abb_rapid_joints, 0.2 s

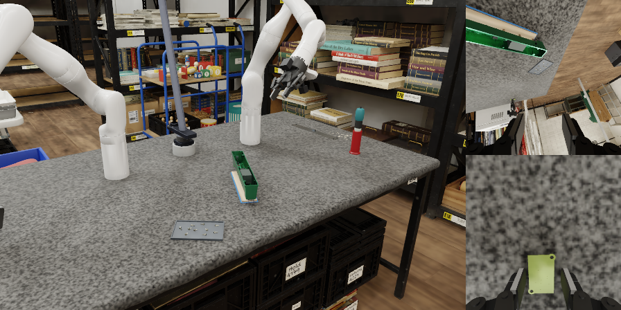R joints -66 47 -3 91 -5 39 66, 319 -796 31, 11 0 -99, -3 -100 0, 43. L joints -59 21 -66 115 -46 44 -61, 458 132 336, 24 -77 -59, 96 11 26, 46. Camera 1412 -773 628, -75 55 -37, 59 81 1
T_ROB_R: MoveAbsJ [-65.8,47.2,-2.7,91.1,-5.4,39.0,66.5], vmax, fine, tool0;
T_ROB_R: g_MoveTo 43.3;
T_ROB_L: MoveAbsJ [-58.5,21.2,-65.9,114.8,-46.1,44.4,-60.6], vmax, fine, tool0;
T_ROB_L: g_MoveTo 45.8;

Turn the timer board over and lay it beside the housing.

T_ROB_R: MoveAbsJ [-66.3,47.3,-3.2,91.8,-5.6,37.9,67.1], vmax, fine, tool0;
T_ROB_R: g_MoveTo 43.4;
